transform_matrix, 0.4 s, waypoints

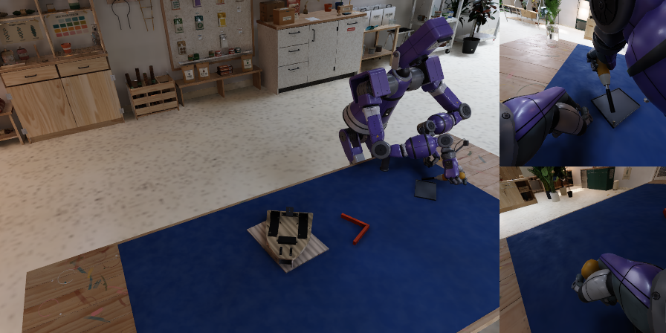R 563 2 57, 34 48 -81, 54 -80 -25, 0, tips 36 63 103, 20 35 70, 5 34 69, -9 32 64. L 356 -11 36, 10 -66 -74, -91 -36 20, 0, tips 35 -65 102, 21 -42 64, 5 -40 64, -10 -38 58. Base. Camera 1391 -1472 1104, -77 34 -54, 43 90 -5
right matrix: 0.770 0.539 0.340 0.563 0.349 -0.803 0.484 0.002 0.534 -0.254 -0.806 0.057; gripper: 0.000; thumb: 0.036 0.063 0.103; index: 0.020 0.035 0.070; middle: 0.005 0.034 0.069; ring: -0.009 0.032 0.064
left matrix: 0.397 -0.912 0.103 0.356 -0.655 -0.360 -0.665 -0.011 0.643 0.197 -0.740 0.036; gripper: 0.000; thumb: 0.035 -0.065 0.102; index: 0.021 -0.042 0.064; middle: 0.005 -0.040 0.064; ring: -0.010 -0.038 0.058
base: 0.000 0.000 0.000

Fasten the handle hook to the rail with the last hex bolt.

right matrix: 0.776 0.588 0.230 0.559 0.340 -0.697 0.632 0.011 0.531 -0.411 -0.740 0.060; thumb: 0.034 0.066 0.101; index: 0.021 0.044 0.056; middle: 0.005 0.044 0.060; ring: -0.010 0.041 0.053
left matrix: 0.397 -0.912 0.103 0.356 -0.655 -0.360 -0.665 -0.010 0.643 0.197 -0.740 0.036; index: 0.021 -0.042 0.065; ring: -0.010 -0.038 0.059
